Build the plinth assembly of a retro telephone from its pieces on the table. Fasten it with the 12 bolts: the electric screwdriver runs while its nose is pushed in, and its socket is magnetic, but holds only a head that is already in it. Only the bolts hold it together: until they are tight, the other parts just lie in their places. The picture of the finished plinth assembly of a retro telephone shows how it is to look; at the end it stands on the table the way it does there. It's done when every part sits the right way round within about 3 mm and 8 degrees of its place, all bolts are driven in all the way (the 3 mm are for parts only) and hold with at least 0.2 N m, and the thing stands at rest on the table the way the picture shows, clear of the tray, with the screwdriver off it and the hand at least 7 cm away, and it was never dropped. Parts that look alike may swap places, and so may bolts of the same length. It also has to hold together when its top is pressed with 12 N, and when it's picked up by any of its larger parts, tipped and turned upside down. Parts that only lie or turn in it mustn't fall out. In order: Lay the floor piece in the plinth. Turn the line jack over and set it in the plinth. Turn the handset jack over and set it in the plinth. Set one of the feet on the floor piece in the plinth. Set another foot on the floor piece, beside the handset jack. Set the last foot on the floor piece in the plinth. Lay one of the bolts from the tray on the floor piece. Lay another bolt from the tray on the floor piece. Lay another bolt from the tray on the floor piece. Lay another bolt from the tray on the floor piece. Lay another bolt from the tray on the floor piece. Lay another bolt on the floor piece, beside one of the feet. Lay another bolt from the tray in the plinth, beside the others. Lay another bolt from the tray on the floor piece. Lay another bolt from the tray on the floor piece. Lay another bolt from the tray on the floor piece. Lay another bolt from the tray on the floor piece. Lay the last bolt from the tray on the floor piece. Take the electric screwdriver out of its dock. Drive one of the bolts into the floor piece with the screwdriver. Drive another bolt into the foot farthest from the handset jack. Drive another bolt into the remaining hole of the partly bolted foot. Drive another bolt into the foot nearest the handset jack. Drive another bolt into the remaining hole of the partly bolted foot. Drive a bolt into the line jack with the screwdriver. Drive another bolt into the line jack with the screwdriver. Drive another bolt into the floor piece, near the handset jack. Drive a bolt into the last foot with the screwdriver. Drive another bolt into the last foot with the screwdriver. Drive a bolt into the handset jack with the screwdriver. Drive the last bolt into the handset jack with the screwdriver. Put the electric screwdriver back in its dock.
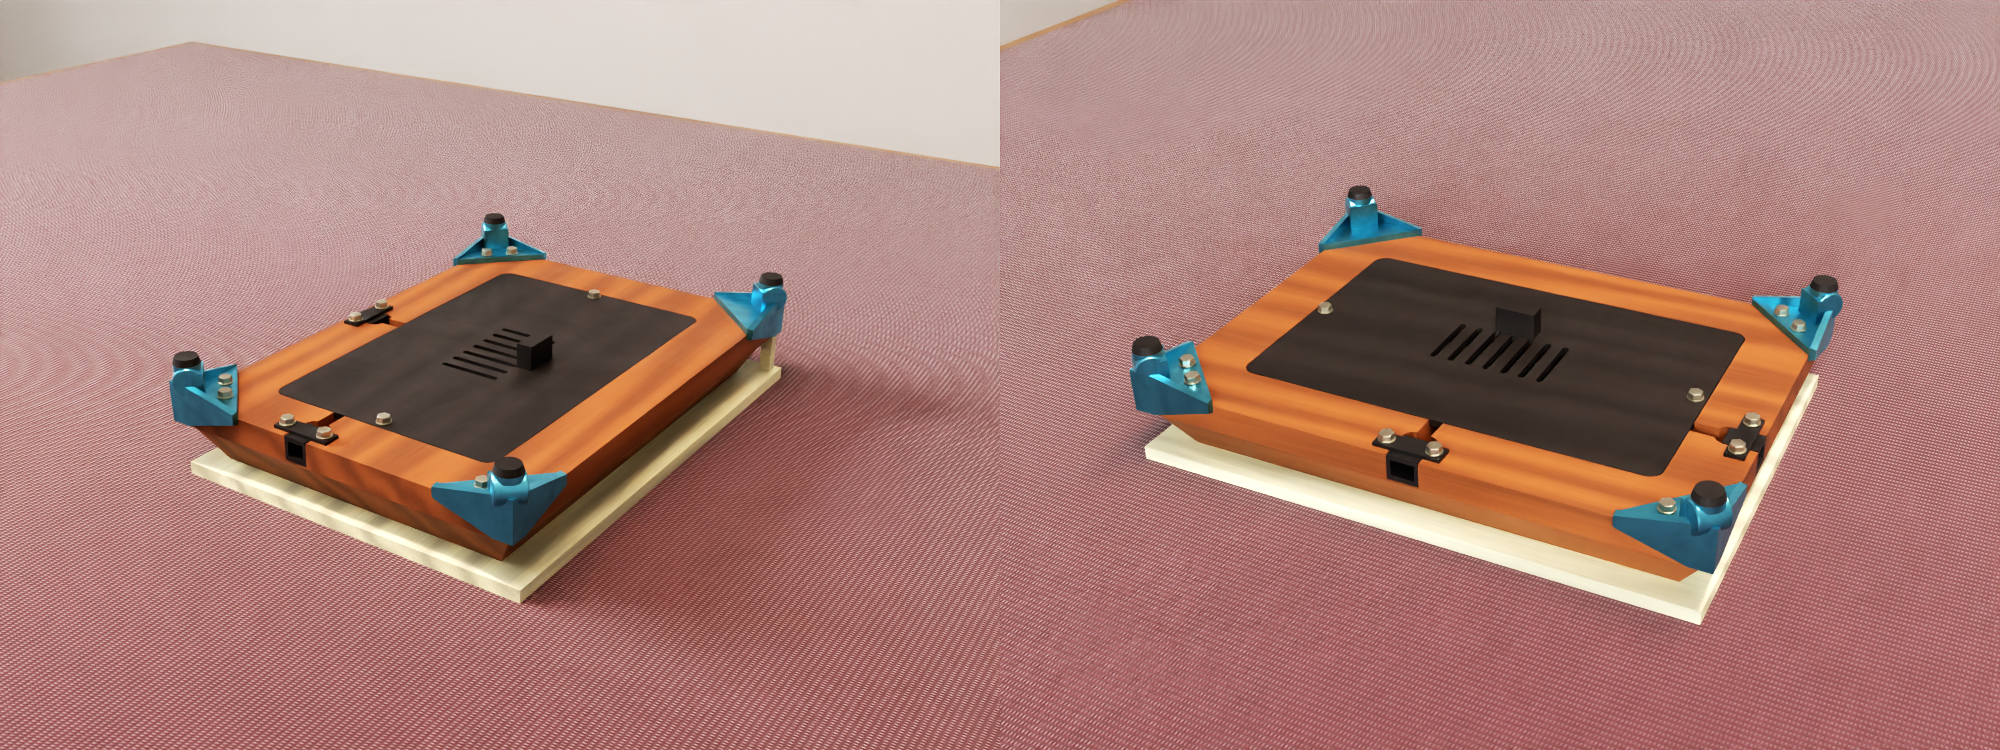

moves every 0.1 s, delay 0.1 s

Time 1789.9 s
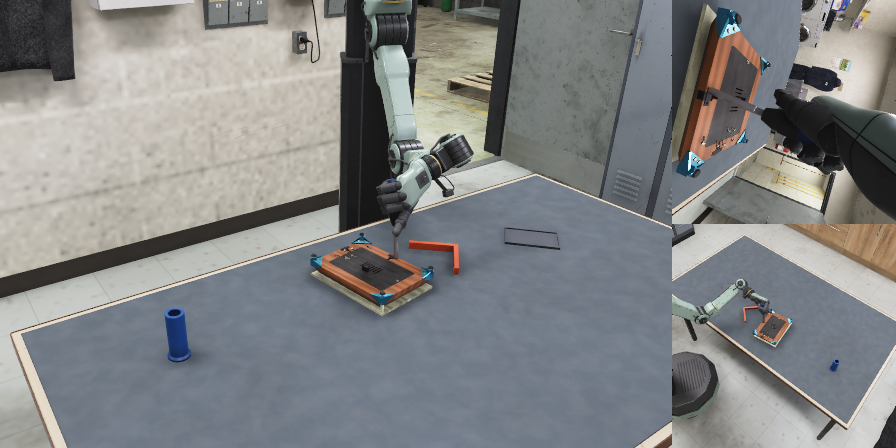C525 R525657616411544511485496401000t580615594i528539589m507536573r485535564e557660715

R492505512490501493500
R492506512489500493500
R492506512489500493500
R492506511491500493500
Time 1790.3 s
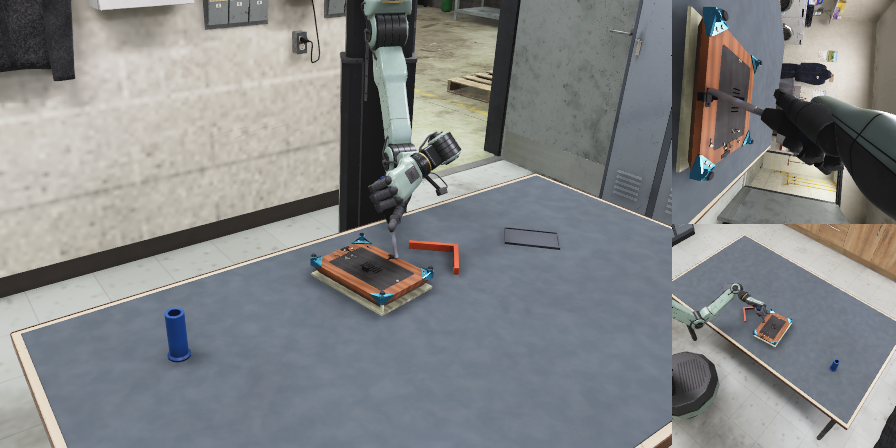C525 R521660621416554504484482403000t580615594i528539589m507536573r485535564e553666723

R494504508492500494500
R496499506495501496500
R497492505
R495484506499501498500
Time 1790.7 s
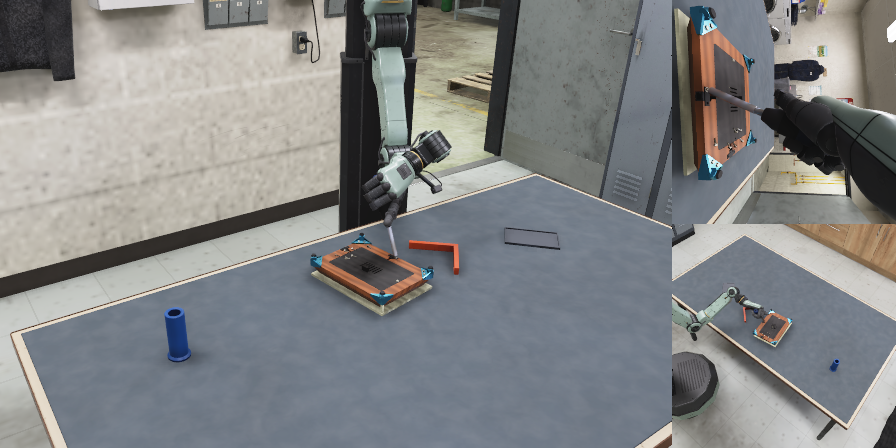C525 R519661624420560499482474405000t580615594i528539589m507536573r485535564e550669730

R491479509498503495500
R484482515497505491500
R479488521496507488500
R477497523495508486500
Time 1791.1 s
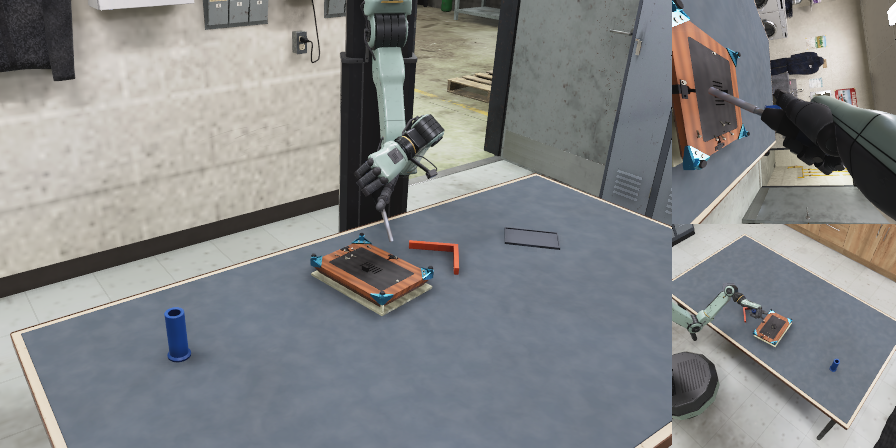C525 R514654629426567500475473407000t580615594i528539589m507536573r485535564e549669728

R478503523495509485500
R479509524495509485500
R479513525495508486500
R480518525495508486500
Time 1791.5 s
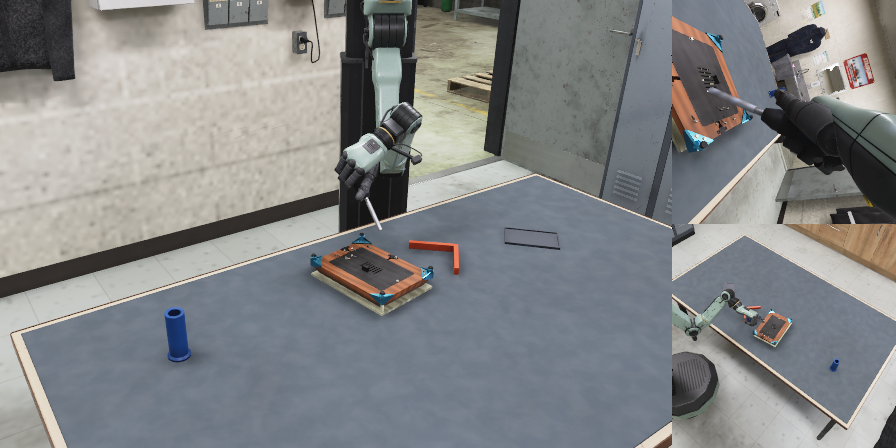C525 R505657640442582502458473413000t580615594i528539589m507536573r485535564e544671732

R481522525495508486500
R483528523495508486500
R486533520496508487500
R491531514497505491500
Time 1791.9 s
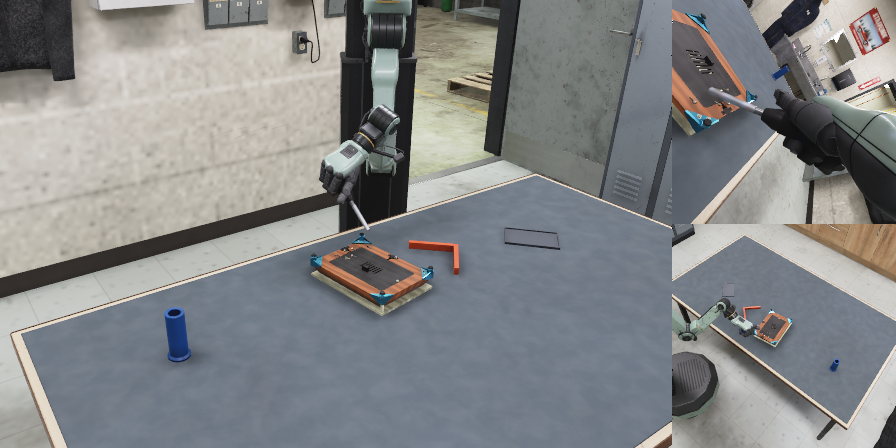C525 R498669650461592501443477421000t580615594i528539589m507536573r485535564e539674742

R496525508498503496500
R499515504
hold
hold
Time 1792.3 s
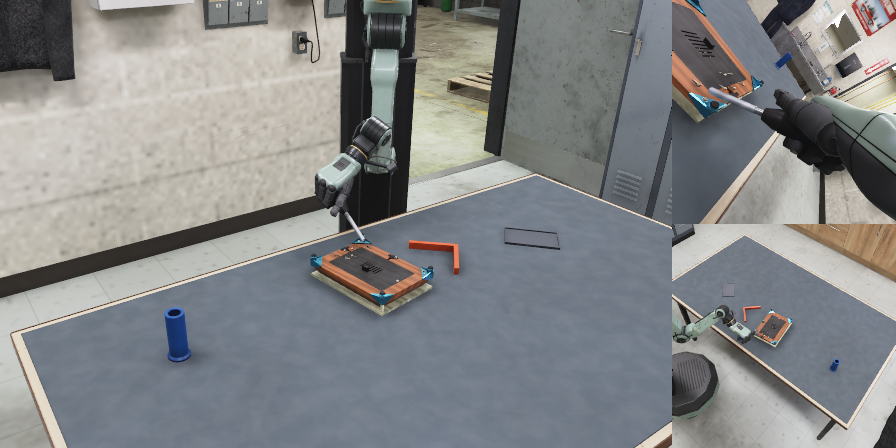C525 R496679653467594501438479424000t580615594i528539589m507536573r484535564e538676750

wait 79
R501501499499499499500
R503504497
R504506496
R504505496
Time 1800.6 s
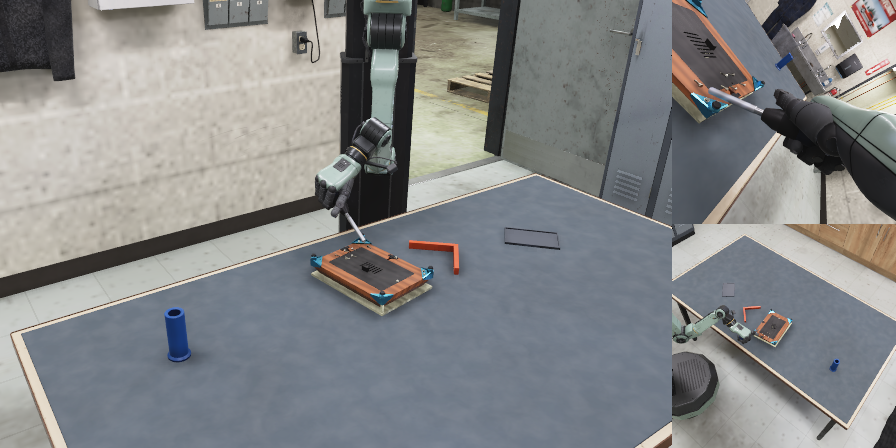C525 R497680653467594500439479424000t580615594i528539589m507536573r484535563e538676751

R503503496500500499500
R503501496
R504499496
R505499496
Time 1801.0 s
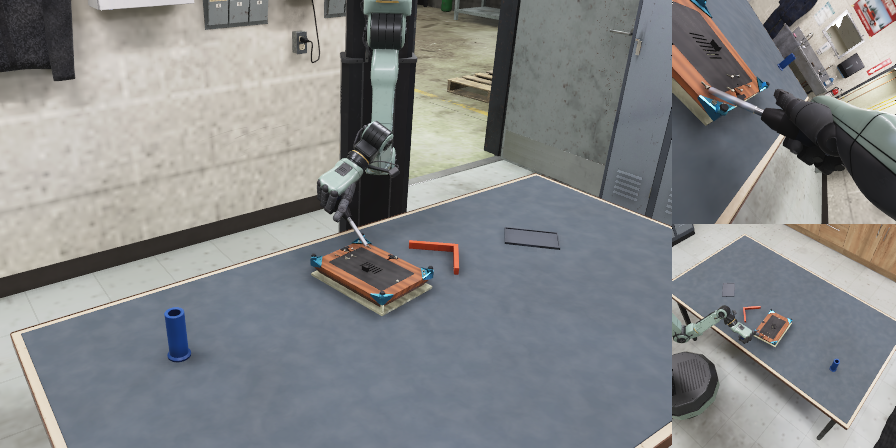C525 R498681651467595500439479424000t580615594i528539589m507536573r484535564e539676750

R506499495
R506499493
R506499492
R507500491
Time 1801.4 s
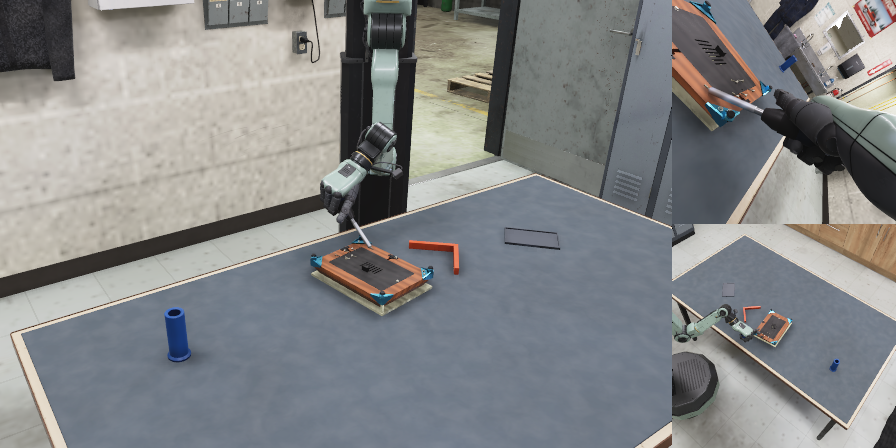C525 R500681648467595500439479424000t580615594i528539589m507536573r484535563e539676748

R507499491
R507499492
R507499492
R507498491
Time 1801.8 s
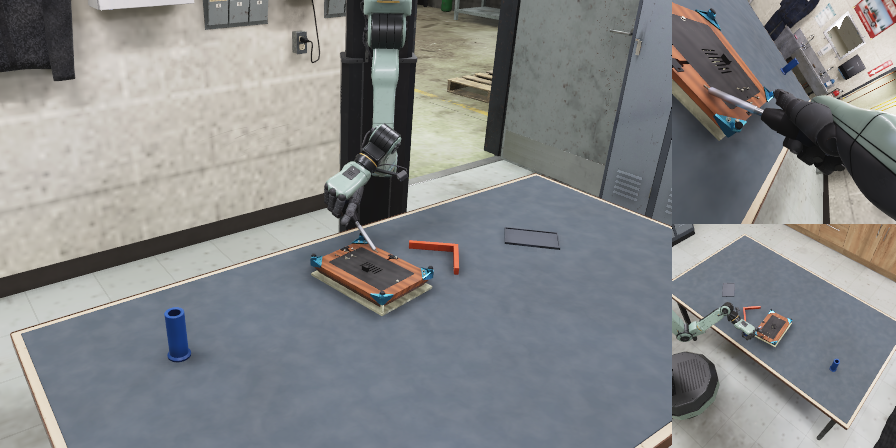C525 R503682644467595500439479424000t580615594i528539589m507536573r484535564e540675745

R505498493
hold
hold
hold
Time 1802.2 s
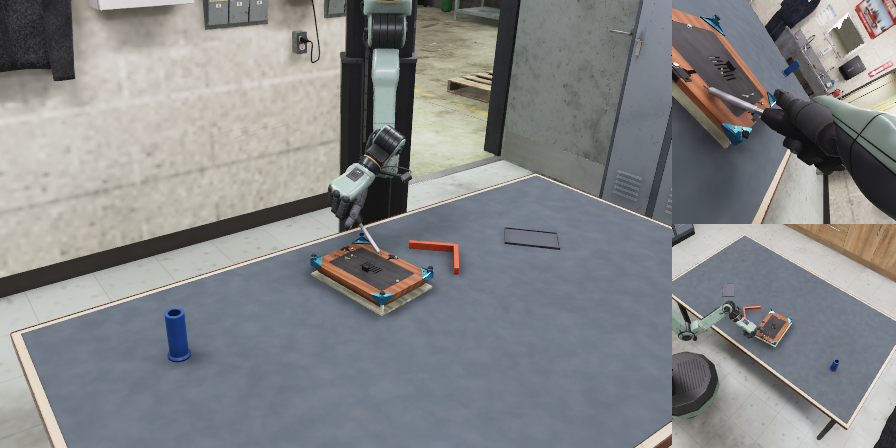C525 R505681642467595501439479424000t580615594i528539589m507536573r484535563e540674742

hold
hold
hold
hold
